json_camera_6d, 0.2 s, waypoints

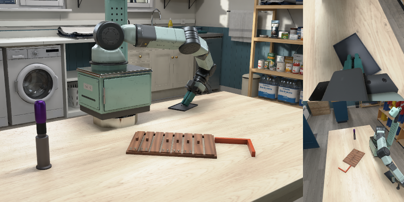R 175 10 1912, -53 83 -18, -57 -19 80, 10. Camera 1243, 1 -97 -24
{"arm": {"position": [0.175, 0.010, 1.912], "rotation": [-0.625, -0.526, -0.576, -0.571, -0.195, 0.797], "gripper": 0.010}}

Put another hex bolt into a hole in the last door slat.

{"arm": {"position": [0.175, 0.011, 1.912], "rotation": [-0.626, -0.525, -0.577, -0.571, -0.194, 0.797], "gripper": 0.000}}
